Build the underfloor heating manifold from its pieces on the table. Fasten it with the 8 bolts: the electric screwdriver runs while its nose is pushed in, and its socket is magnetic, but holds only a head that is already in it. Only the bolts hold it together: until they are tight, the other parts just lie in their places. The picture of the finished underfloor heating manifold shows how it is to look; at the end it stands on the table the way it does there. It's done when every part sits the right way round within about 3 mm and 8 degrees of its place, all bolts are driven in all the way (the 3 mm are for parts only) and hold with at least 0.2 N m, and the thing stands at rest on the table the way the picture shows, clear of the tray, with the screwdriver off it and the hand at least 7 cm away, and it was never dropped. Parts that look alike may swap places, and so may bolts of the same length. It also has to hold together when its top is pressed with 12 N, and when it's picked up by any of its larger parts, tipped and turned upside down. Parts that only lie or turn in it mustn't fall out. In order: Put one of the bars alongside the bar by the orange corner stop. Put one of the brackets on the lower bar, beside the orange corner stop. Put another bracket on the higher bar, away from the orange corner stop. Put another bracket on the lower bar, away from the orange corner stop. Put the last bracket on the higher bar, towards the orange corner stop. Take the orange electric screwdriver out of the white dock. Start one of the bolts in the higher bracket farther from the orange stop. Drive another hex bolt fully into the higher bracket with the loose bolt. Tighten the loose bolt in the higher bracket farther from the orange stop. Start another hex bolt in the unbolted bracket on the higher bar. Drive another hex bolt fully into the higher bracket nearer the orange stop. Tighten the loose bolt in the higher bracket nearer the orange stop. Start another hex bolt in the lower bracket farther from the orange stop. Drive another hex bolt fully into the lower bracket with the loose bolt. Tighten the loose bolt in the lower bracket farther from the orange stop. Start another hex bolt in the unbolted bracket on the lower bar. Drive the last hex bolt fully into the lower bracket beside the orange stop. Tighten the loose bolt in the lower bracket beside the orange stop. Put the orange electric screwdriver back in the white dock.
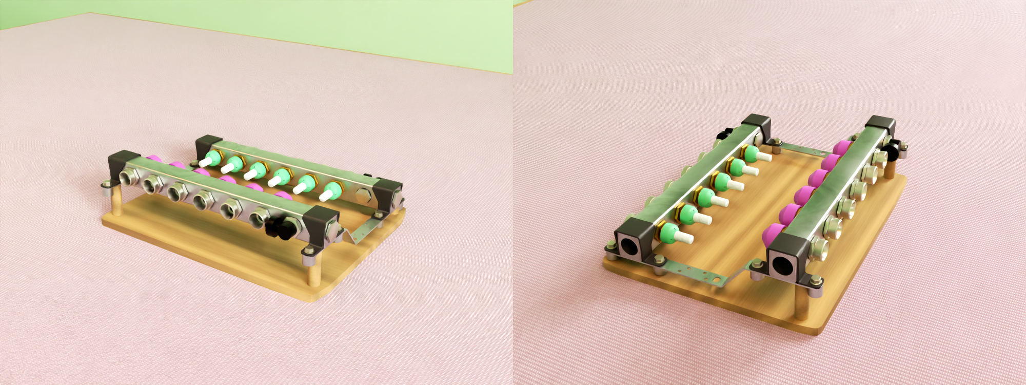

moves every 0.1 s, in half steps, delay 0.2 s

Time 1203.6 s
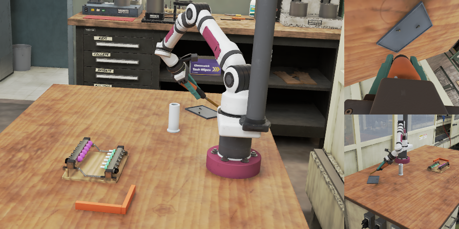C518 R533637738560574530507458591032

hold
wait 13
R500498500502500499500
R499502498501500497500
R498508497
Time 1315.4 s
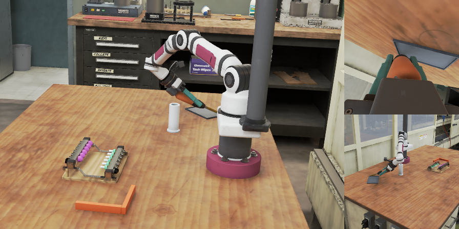C518 R534647734576564506461538584032

R502502499502502503500
R500502500525514510500
R501502502542522514500
R501502502552526515500
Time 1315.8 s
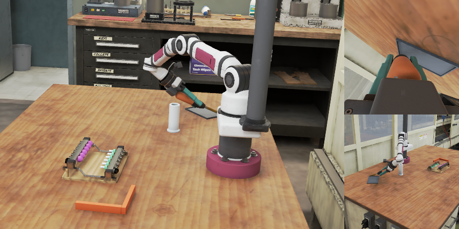C518 R534646734576565506461538584032

R501502502555528518500
R499502503557528517500
R499502503555528518500
R500502504555528518500
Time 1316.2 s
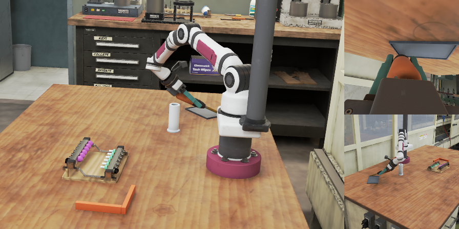C518 R533647735572567519475499597032

R502500503553528517500
R502500503544524515500
R501500502531516512500
R503502501510506505500
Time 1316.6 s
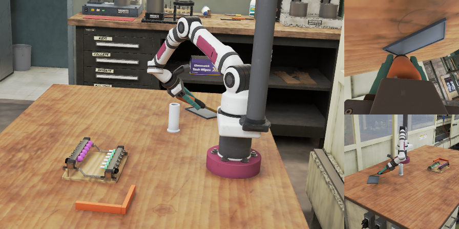C518 R533647736569565531495461592032

R502502499490498499500
R502502499470486493500
R502504496453478489500
R502502496443474488500
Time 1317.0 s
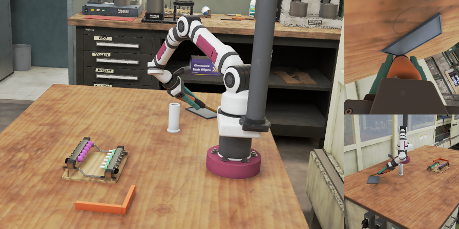C518 R533647736569565530493464593032

R503502498441474487500
R503502498441474487500
R505502497444474490500
R505502497454478490500
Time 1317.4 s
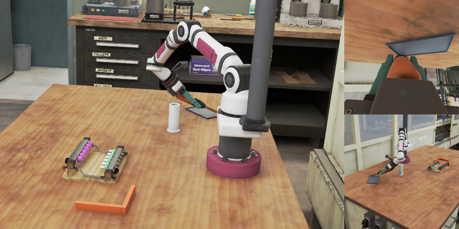C518 R533647735572567516474505596032

R503502498465484493500
R502502499479492496500
R502500499
R497498499
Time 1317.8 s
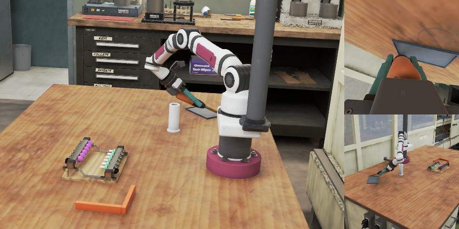C518 R534647735575566508464529589032

R496494500499500503500
R490488504500500504500
R488480507502502508500
R487474513505504511500
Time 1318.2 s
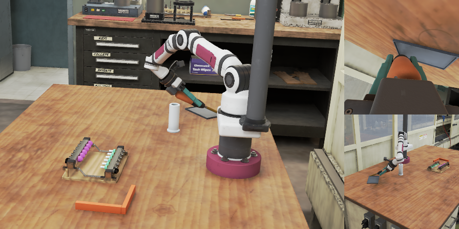C518 R533646735574567508463529588032

R488474519507506512500
R492478517506506510500
R496486512504504507500
hold
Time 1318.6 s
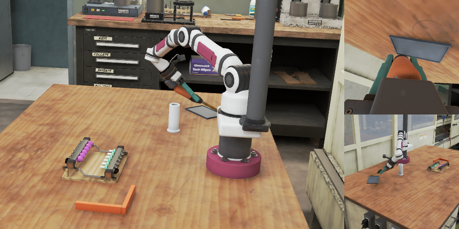C518 R530641738569572508465523591032

hold
hold
R498498501
hold
hold
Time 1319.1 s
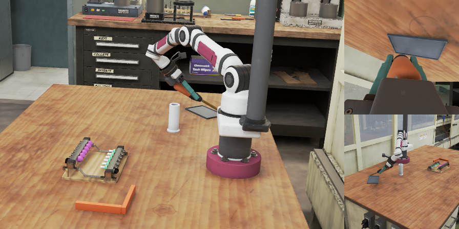C518 R530640739568573508465522591032

hold
hold
hold
hold
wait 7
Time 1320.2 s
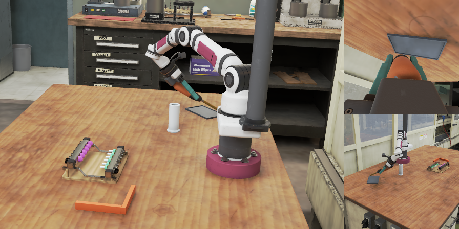C518 R530640739568573508465522591032

hold
hold
hold
hold
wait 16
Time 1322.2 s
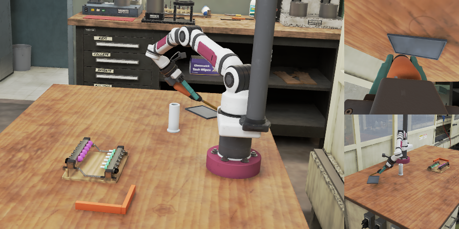C518 R530640739568573508465522591032

hold
hold
hold
hold
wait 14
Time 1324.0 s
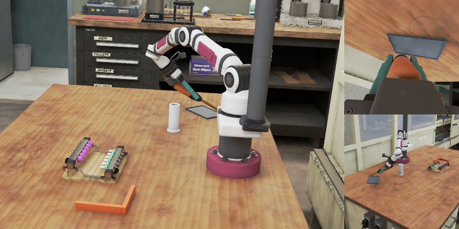C518 R530640739568573508465522591032

hold
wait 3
R497498499501500502500
R487496498504500502500
R474492495507502503500
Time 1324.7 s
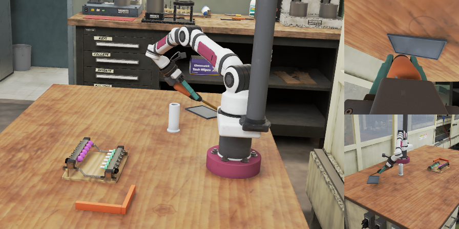C518 R530640739567573508465522591032

R450486488512504504500
R430482485518506506500
R414478478521508508500
R404476474523510511500
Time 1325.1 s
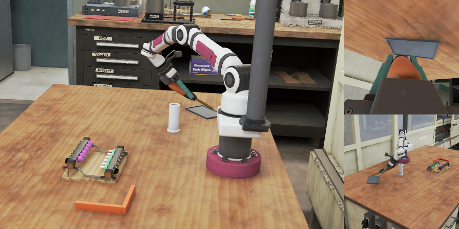C518 R520638737566574513467513593032

R400474467523512514500
R400474463523512514500
R402476459523512514500
R404476454522512517500
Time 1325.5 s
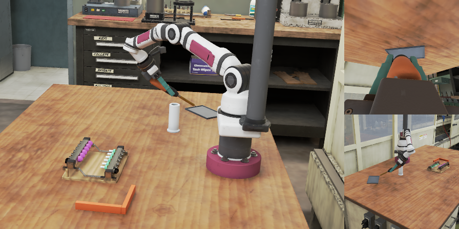C518 R500633730560577521474495596032

R407478447522512517500
R409478443520512518500
R410480440520514518500
R413480438519514519500
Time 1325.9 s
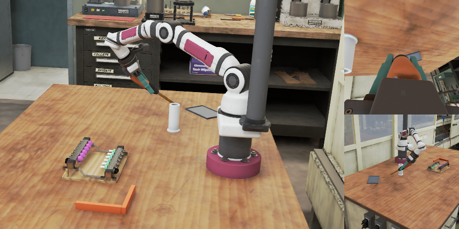C518 R481629720554579528484477596032

R416480436519514519500
R419480432518514522500
R424480425516516523500
R428480420515516524500
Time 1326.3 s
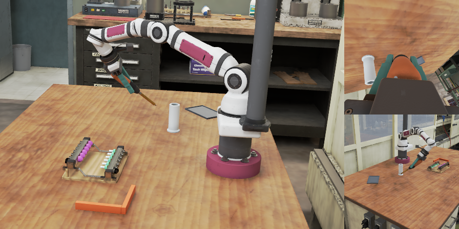C518 R464625707546582535497462593032

R433480417514516522500
R436484415514516522500
R442484409513518525500
R447484406511518526500
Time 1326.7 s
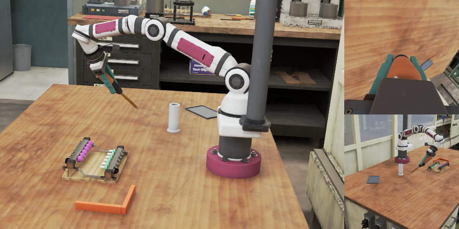C518 R449621690537585539514454587032

R455484403508518525500
R461484402507518524500
R466484399506520525500
R470484397506520525500
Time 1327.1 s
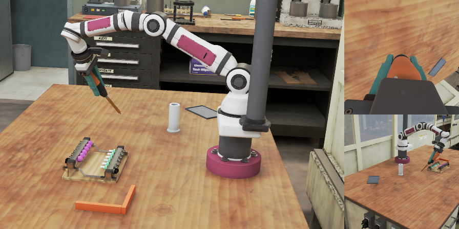C518 R440618670526587542534451581032

R476486393504520526500
R484486393504522526500
R493488392501522525500
R501490394499522524500
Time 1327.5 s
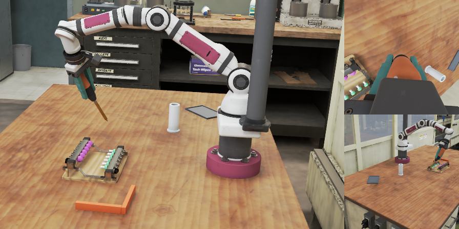C518 R434615648516589542554456572032

R507490393497522523500
R511490392497524523500
R518494391496524524500
R523500392495524522500
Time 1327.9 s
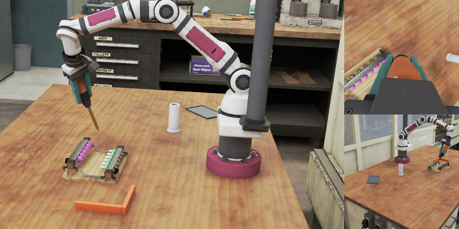C518 R435613627507591541571467562032

R530504392492524521500
R535506396492524521500
R542508399491524520500
R547510401490524518500
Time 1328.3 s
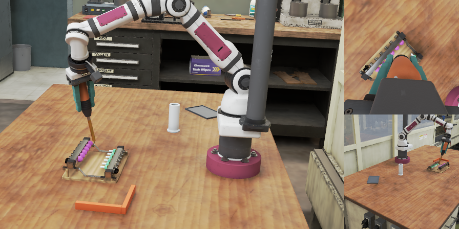C518 R441614605498593537585482550032

R551516410489524516500
R551520422489524513500
R544524438492518510500
R533522454494512509500
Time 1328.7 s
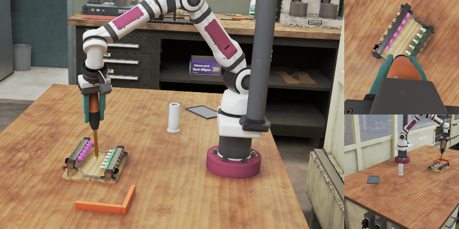C518 R451617586492595532593496535032

R518518475496508505500
R508512490
hold
hold
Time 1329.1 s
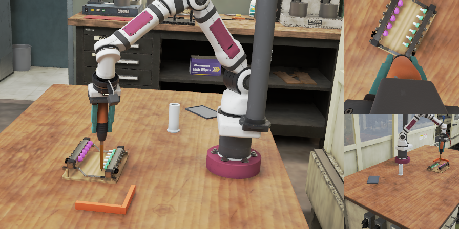C518 R455621580490595530596501529032

hold
hold
hold
hold
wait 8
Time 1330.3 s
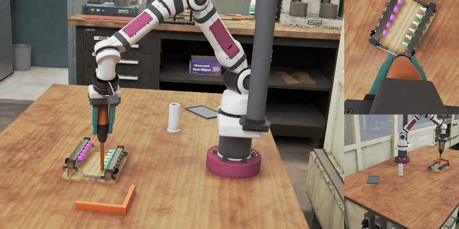C518 R455622580490595530596501529032

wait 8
R500502500
R500504500
R500508500
R499510498
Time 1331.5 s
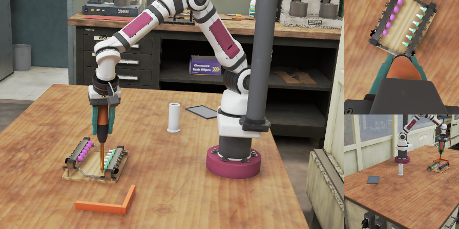C518 R455622580490595530596501529032

R499512498
R499510498
R499508498
hold
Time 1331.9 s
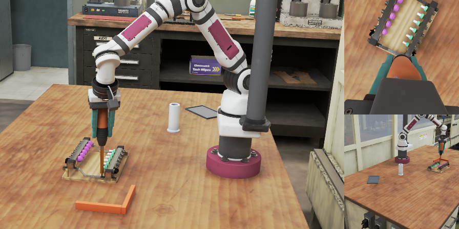C518 R455625580490595530596501529032

hold
hold
R500500500
hold
hold
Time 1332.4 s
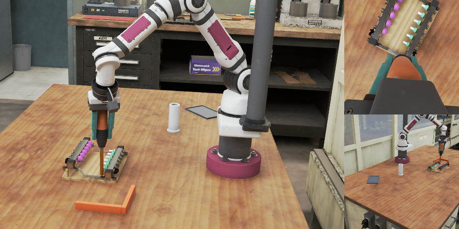C518 R455626580490595530596501529032

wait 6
R501500502
R500500504
R501500506
R498500501
R496500498
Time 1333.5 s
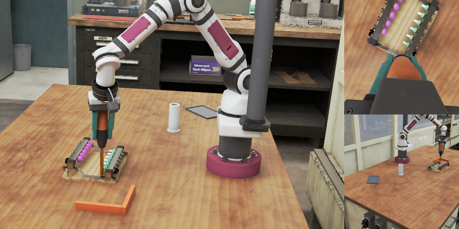C518 R455626580491595529596501529032

R499500498
R503500501
R501500502
R497500502
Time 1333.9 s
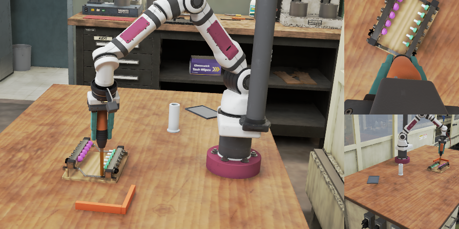C518 R455626580491595529596500529032

R498500501
R502500499
hold
R498500504
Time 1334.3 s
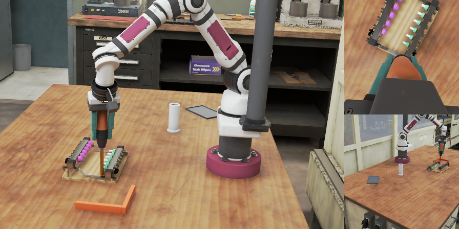C518 R455626580491595529596500529032

R498500501
R500500496
R501500497
R502500503
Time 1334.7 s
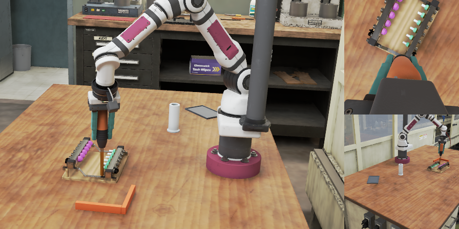C518 R455626580491595529596500529032

R499500503
R496500498
R499500498
R504500500
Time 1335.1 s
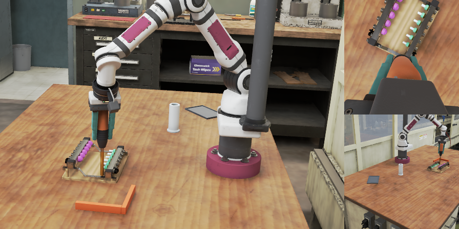C518 R455626580491595529596500529032

R501500502
R496500500
R499500498
R505500497
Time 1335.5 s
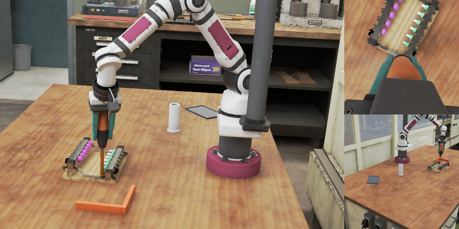C518 R455626580490595529596500529032

R503500501
R496500505
hold
R500502500
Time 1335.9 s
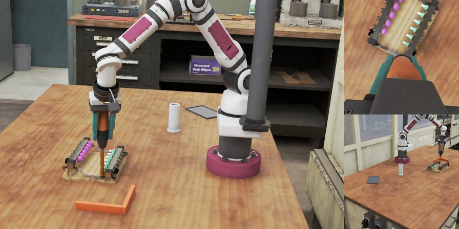C518 R455626580490595530596501529032

hold
hold
hold
hold
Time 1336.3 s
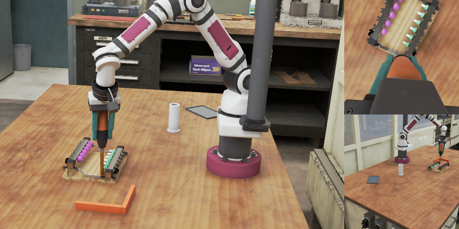C518 R455626580490595529596501529032

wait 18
R500504500
R500506500
R500506500
R500508500
hold
hold
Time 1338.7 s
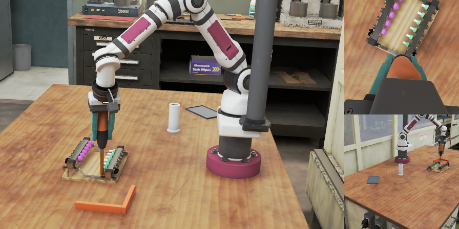C518 R455627580491595530596500529032

R500506500
hold
hold
hold
